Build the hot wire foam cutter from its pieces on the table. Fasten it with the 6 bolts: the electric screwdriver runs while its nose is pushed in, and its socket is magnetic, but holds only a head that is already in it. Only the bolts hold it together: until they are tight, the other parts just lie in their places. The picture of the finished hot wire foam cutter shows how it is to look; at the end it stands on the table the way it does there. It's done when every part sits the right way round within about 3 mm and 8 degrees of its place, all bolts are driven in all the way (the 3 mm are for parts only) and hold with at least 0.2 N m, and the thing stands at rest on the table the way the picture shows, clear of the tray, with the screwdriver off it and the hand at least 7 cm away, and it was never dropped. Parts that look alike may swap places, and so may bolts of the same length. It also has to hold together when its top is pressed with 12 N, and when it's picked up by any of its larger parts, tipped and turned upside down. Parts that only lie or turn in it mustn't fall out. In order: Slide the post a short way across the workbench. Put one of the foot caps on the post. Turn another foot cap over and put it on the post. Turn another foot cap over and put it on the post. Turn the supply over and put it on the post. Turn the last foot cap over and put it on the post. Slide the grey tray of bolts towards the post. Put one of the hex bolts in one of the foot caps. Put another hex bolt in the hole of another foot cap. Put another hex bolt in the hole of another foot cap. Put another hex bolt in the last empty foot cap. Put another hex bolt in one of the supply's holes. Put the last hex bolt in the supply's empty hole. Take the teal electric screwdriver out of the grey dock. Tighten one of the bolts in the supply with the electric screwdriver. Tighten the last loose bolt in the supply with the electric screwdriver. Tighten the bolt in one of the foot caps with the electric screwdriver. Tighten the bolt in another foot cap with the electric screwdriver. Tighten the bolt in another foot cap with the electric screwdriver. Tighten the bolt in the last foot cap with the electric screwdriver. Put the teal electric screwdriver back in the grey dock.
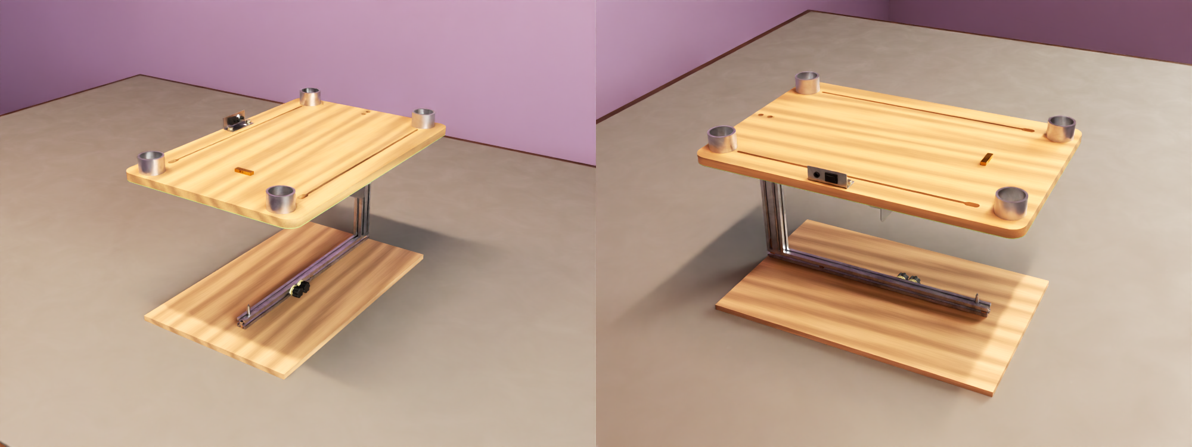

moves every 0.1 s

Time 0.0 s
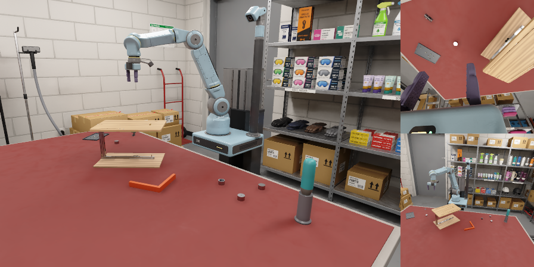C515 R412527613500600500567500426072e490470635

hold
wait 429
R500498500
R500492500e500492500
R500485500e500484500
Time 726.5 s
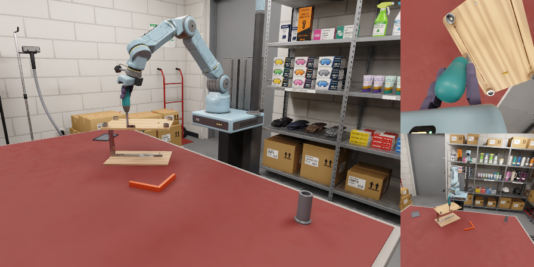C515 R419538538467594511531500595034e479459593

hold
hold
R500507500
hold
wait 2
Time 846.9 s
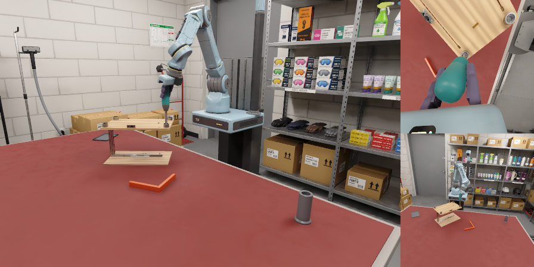C515 R462538541469594516547500588034e499446598

hold
R499505500
hold
hold
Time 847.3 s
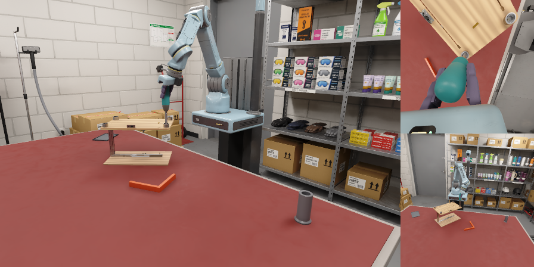C515 R462538541469594516547500588034e499446598

hold
hold
hold
R499505500
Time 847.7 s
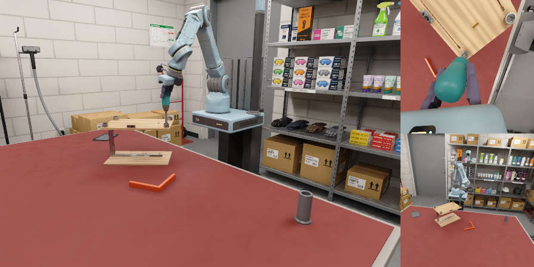C515 R462538541469594516547500588034e499446598

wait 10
R499504500
R499502500500499500500
R499500500500498500500
R499498500500497500500
R499498499500497500500
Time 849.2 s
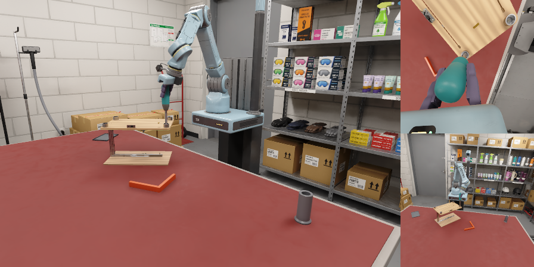C515 R462537541469594516545500589034e499446599

R499499500
R500498500
R500497500
R500496500500499501500
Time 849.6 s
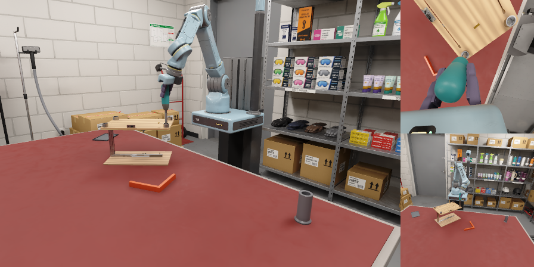C515 R462537541469594515543500590034e499446599

R500496501
R500497501
R500497500
hold
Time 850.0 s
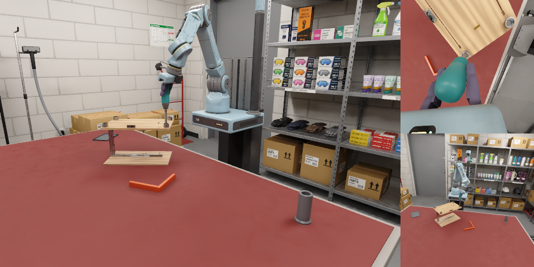C515 R462535541468594515543500590034e499445600

R501498500
hold
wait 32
R500498500
R500492500
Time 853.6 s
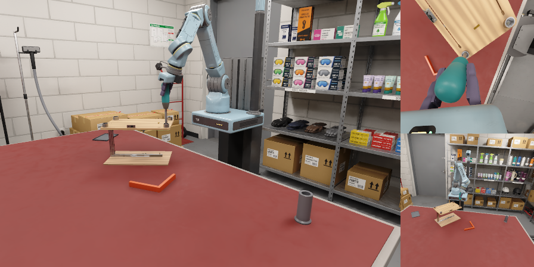C515 R462535541468594515543500590034e499445600

R500486500
R501481500
R503480498
R508486493500499500500
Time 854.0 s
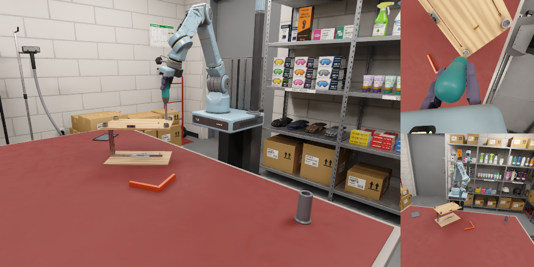C515 R462528541468594515543500590034e501443602

R515495487500498500500
R524503479500496500500
R530507474500494500500
R535511470500493500500
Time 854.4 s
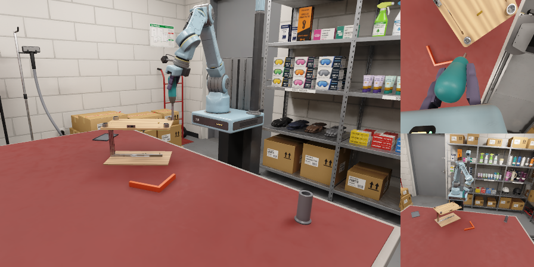C515 R470528534468594514539500592034e503445597

R537516468500493500500
R538519467500493500500
R537519468499493500500
R535520469499493500500
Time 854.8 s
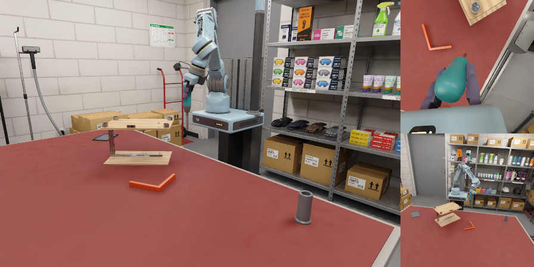C515 R488536518467594510527500596034e508452586

R534522470500493500500
R535524471500493500500
R534524472499494500500
R531523475499495500500
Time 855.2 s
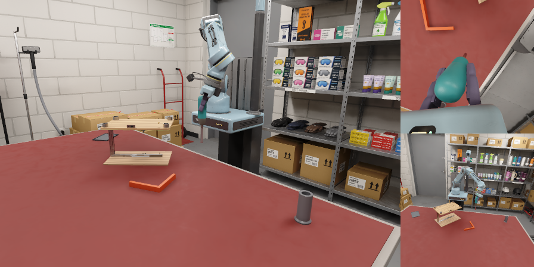C515 R502547505466594507518500598034e513462574

R525521479500497500500
R518515485500498500500
R511509492
R505504497
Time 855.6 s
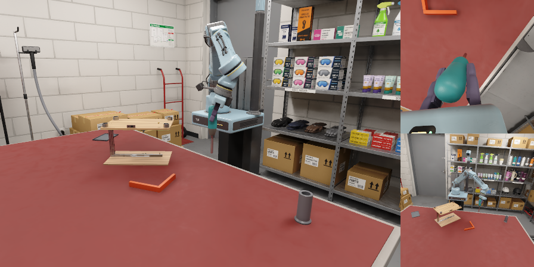C515 R511554498466594506514499599034e518469567

hold
hold
hold
hold
B500503500
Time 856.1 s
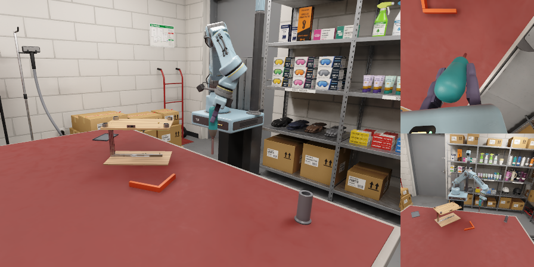C515 R511554498466594505514500599034e518470567

B500511500
B500521500
B500530500
B500539500
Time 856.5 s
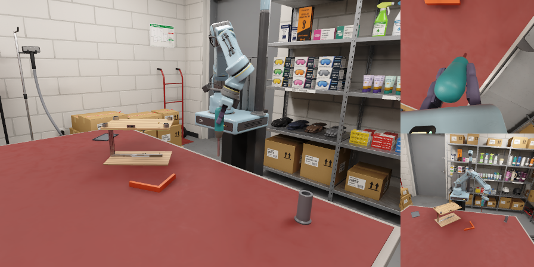C515 R517554490466594505514500599034e523470561

B501547500
B501553500
B500558500
B500562500
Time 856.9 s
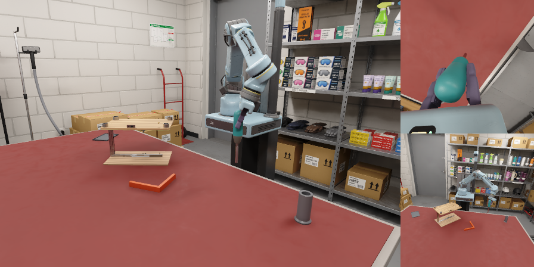C515 R533554473466594505514500599034e538470544

B500565500
B500566500
B501566500
B501564500
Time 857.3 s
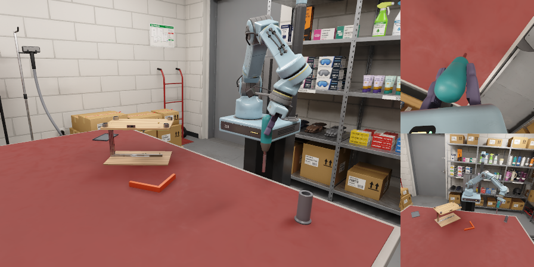C515 R553554451466594505514500599034e557470523

B500561500
B500556500
B501550500
B500542500
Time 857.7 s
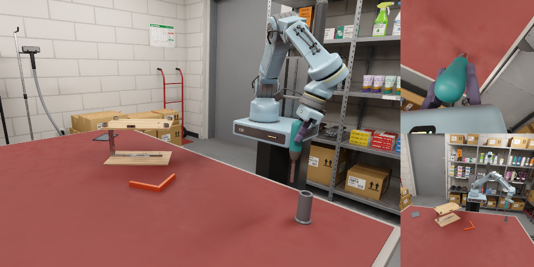C515 R569555433466594505514499599034e574470505

B500535500
B501526500
B500516500
B499507500
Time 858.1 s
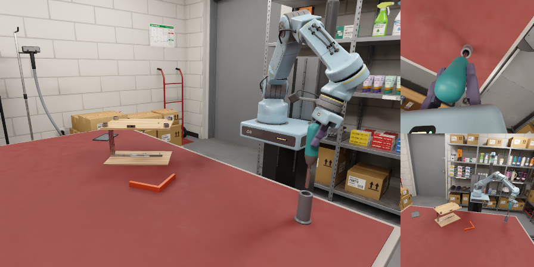C515 R575555426466594506514499599034e582470496

hold
hold
hold
hold
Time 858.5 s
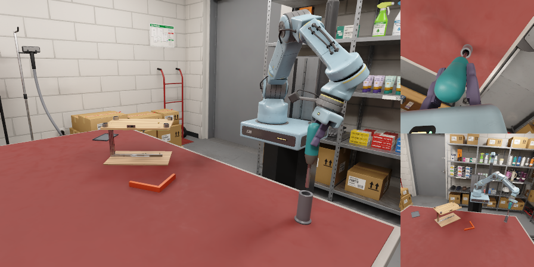C515 R575554426466594505514500599034e582470496

hold
hold
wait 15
R500502500
R500507499
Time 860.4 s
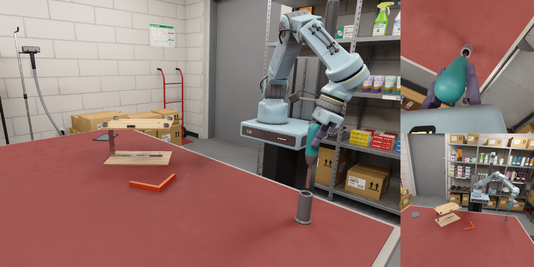C515 R575555426466594505514500599034e582470495

R500515499
R500524499
R500530500
R500531500
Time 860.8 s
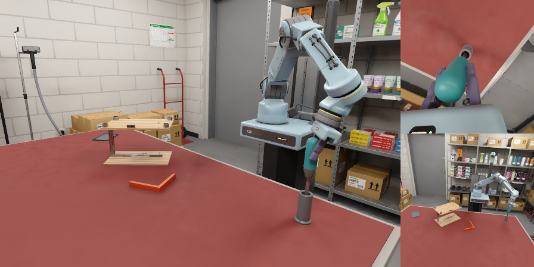C515 R575566426466594506514499599034e582475492

R500528501
R500521501
R500514501
R500511500
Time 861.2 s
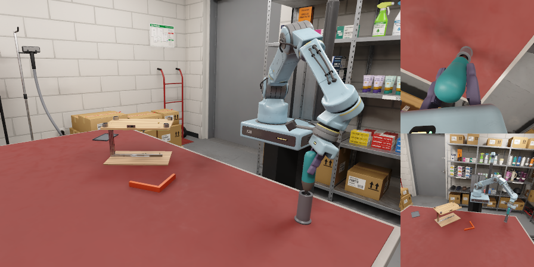C515 R575575426466594505514500599034e582480489

R500511500
R500510500
R500507500
R500503500
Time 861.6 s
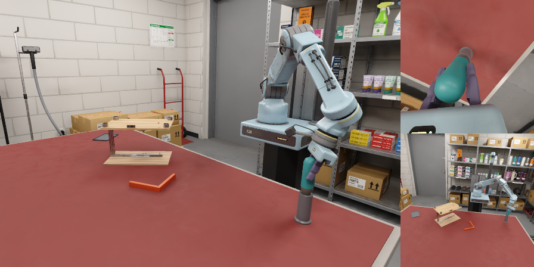C515 R575580426466594506514500599034e582482488

hold
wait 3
R501500500
R501501500
R500502500
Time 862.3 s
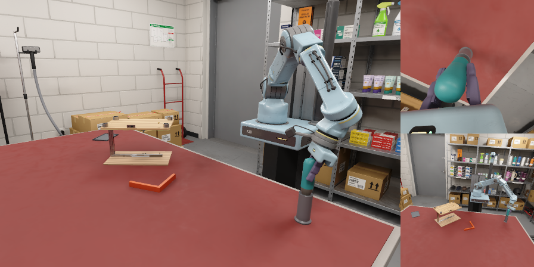C515 R575580426466594505515500599034e582483487

R500503500
R500499500
hold
hold
hold
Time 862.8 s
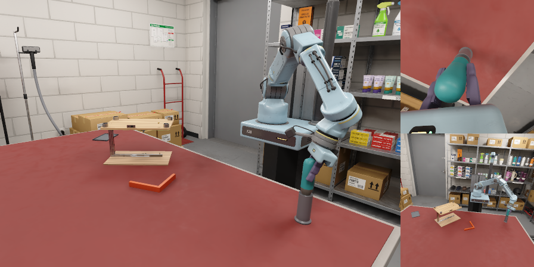C515 R575580426465594505514500599034e582483487

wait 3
R500500499500500500515
R501499500500500500508
hold
hold
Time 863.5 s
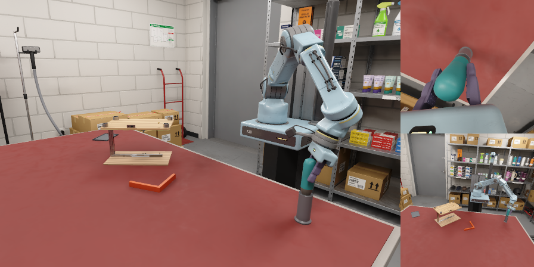C515 R575580426465594505514500599042e582482488

R500499501500500500490
R499496502
R500494504500500500514
R500493504
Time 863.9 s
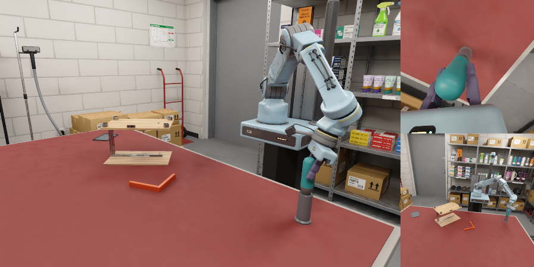C515 R575579427466594505514500599037e582481488

R500492503500500500521
R500489502
R500483503500500500504
R501476503
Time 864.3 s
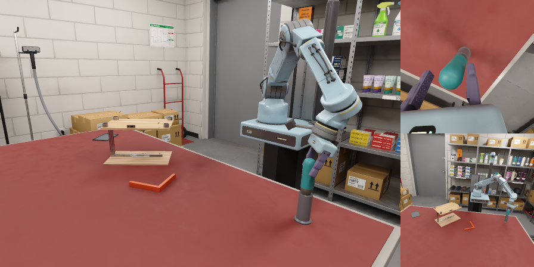C515 R575573428466594505514500599063e582477491

R503469502500500500504
R509464500
R515462498500500500503
R521463494
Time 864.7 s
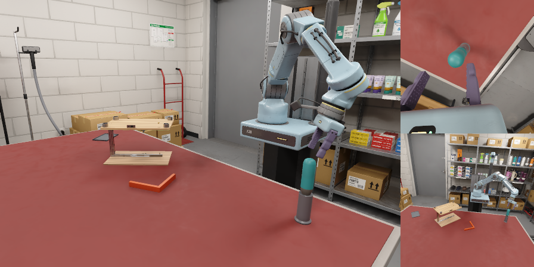C515 R579558428466594505514500599069e584470495

R523466492
R521471492
R516476494
R512482496
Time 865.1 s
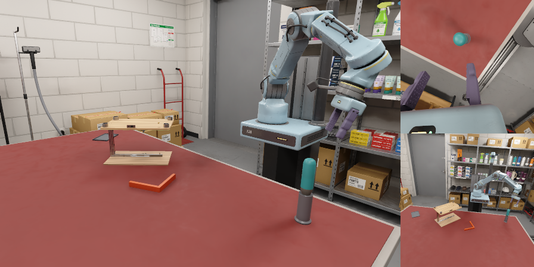C515 R588545425466594505514500599070e590467497

R508489497
hold
hold
R500500500
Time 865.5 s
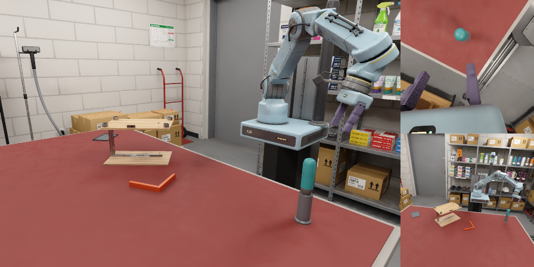C515 R590542424466594505514500599070e591467497

hold
hold
hold
hold
